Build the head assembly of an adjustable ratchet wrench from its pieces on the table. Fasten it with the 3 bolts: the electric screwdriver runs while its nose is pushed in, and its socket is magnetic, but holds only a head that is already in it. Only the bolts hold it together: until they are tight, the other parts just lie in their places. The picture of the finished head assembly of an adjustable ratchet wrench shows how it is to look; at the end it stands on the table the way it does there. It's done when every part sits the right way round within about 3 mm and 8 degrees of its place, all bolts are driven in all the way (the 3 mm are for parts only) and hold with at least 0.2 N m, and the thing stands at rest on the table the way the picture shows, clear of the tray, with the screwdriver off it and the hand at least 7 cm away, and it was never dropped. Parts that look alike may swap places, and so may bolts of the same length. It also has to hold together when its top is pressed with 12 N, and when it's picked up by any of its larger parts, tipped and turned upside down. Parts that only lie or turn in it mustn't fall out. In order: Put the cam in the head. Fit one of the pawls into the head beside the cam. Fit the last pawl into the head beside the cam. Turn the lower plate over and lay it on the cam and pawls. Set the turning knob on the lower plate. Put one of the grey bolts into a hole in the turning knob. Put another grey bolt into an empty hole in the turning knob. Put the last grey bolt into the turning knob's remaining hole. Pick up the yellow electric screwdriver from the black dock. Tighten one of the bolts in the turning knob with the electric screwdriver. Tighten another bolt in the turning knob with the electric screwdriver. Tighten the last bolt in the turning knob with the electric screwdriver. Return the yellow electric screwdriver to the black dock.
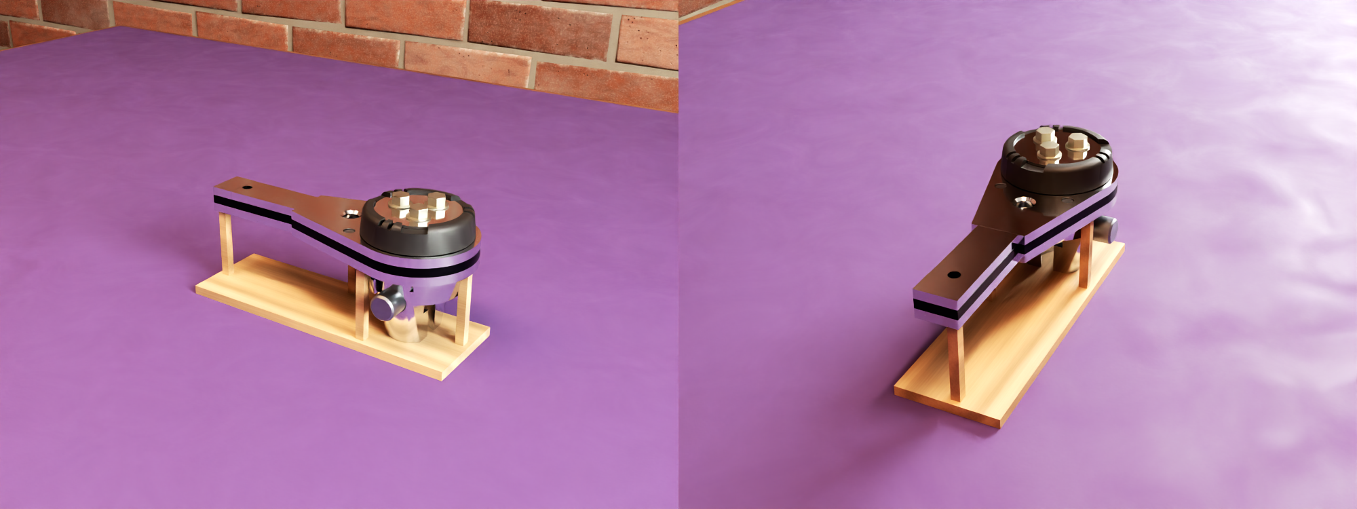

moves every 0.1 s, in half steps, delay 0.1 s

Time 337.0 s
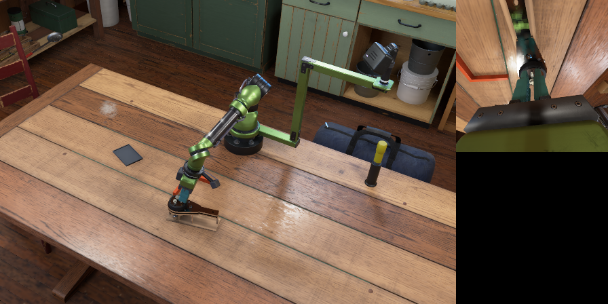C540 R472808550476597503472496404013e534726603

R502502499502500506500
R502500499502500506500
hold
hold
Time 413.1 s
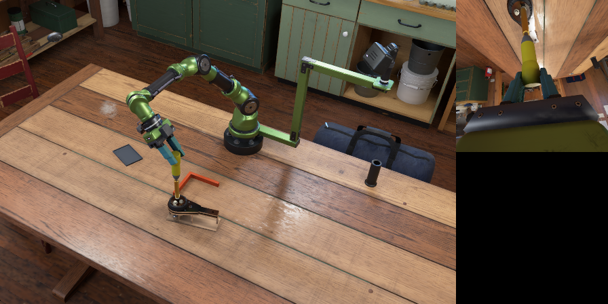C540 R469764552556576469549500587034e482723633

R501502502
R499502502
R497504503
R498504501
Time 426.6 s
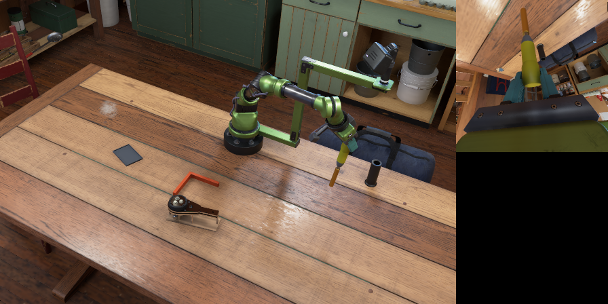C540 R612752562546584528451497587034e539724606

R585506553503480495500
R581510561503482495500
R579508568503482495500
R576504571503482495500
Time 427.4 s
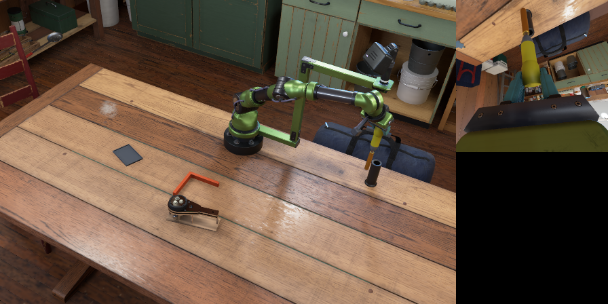C540 R647756592542579545429499570034e560730608

R545508551503488495500
R534506542503490495500
R524506532501494496500e512510498
R518508524501496498500
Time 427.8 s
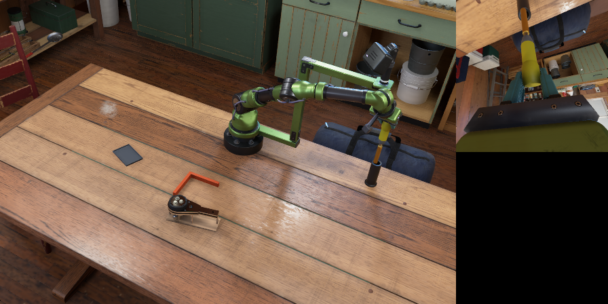C540 R655757602541577549423500564034e565732609

R510506512
hold
hold
hold
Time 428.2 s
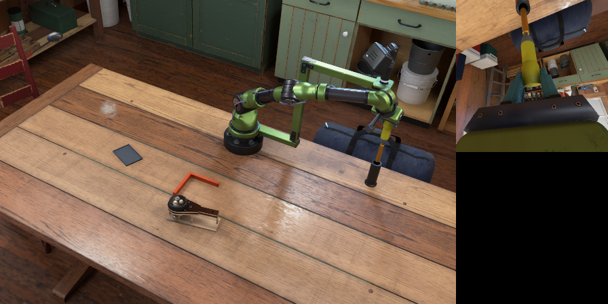C540 R656758603541576550423500564034e565733609

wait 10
R500506500
R500522500
R500534500
R500540500
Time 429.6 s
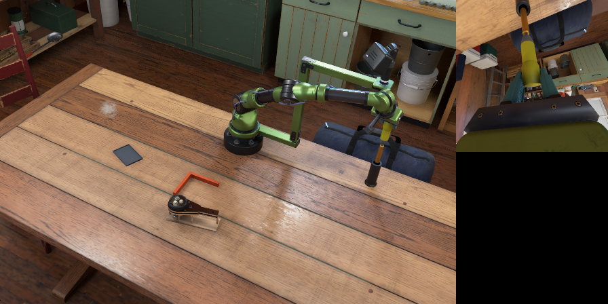C540 R656761603541576550423500564034e564733608

R500544500
R500546500
R499544498
R498544499
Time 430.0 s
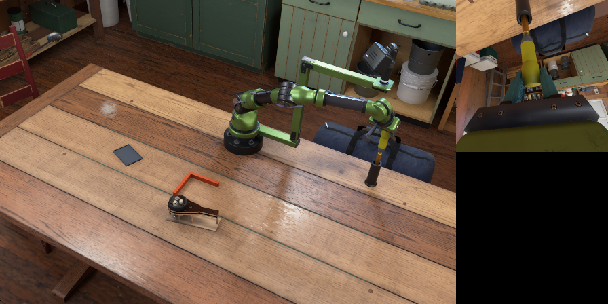C540 R656771603541576550423500564034e561734605

R498546501
R498544501
R500540500
R501534502
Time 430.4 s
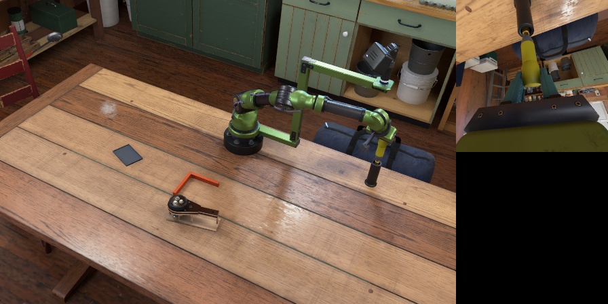C540 R656780603541576550423500564034e560736603

R501528502
R500518500
R499512498500500500526
hold
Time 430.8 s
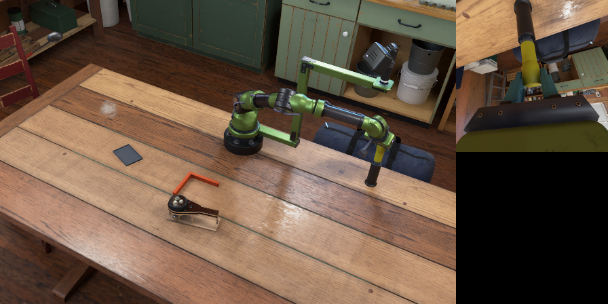C540 R656787603541576550423500564034e560738602

hold
hold
hold
hold
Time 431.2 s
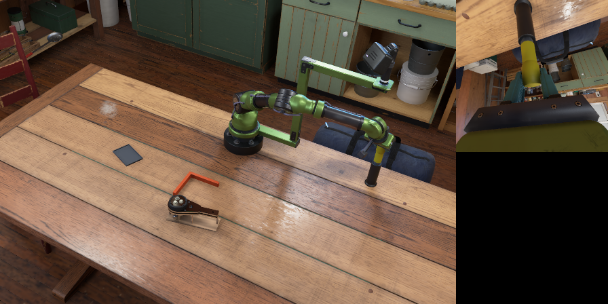C540 R656787603541576550423500564042e560738602

hold
hold
hold
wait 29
R500496500
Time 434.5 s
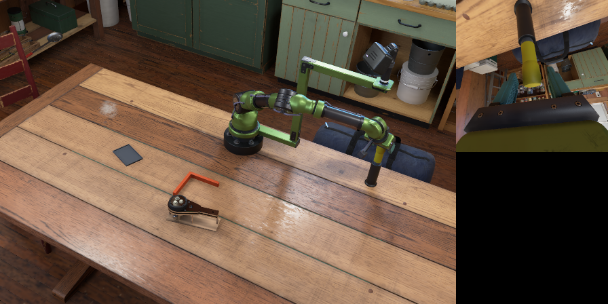C540 R656787603541576550423500564060e560738602

R499482498
R499468498
R500460500
R502458499
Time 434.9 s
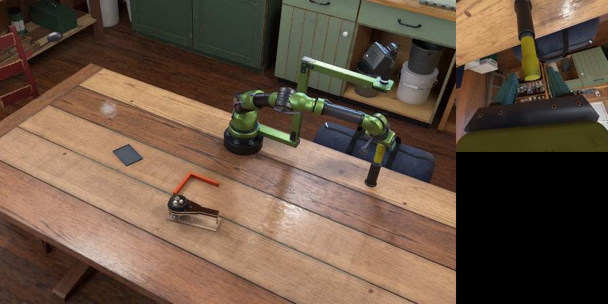C540 R656782603541576550423500564060e560737602

R502462499
R502472499
R500486500
hold
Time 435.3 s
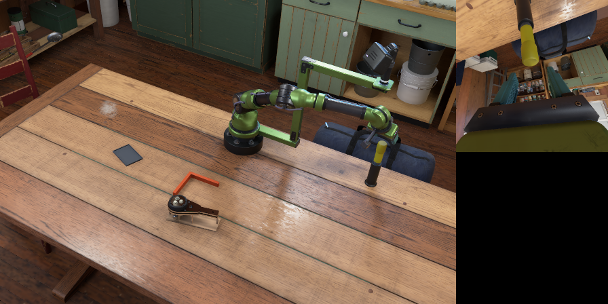C540 R656775603541576550423500564060e561735604

hold
hold
hold
hold
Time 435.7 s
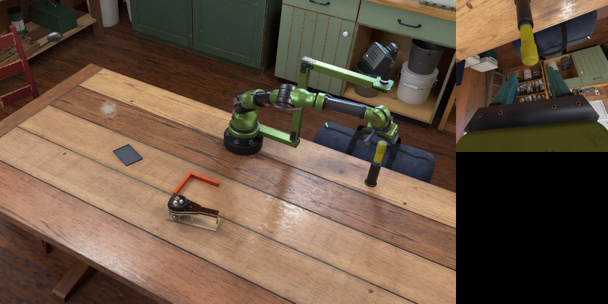C540 R656775603541576550423500564060e561735605

hold
hold
hold
hold
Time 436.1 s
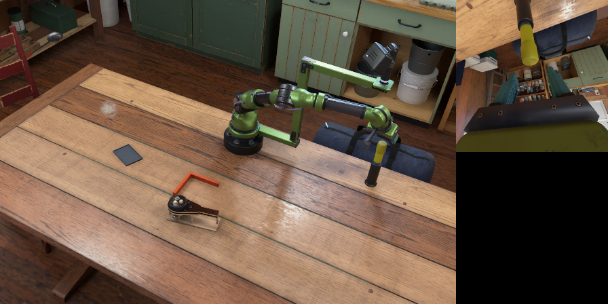C540 R656775603541576550423500564060e561735605

done
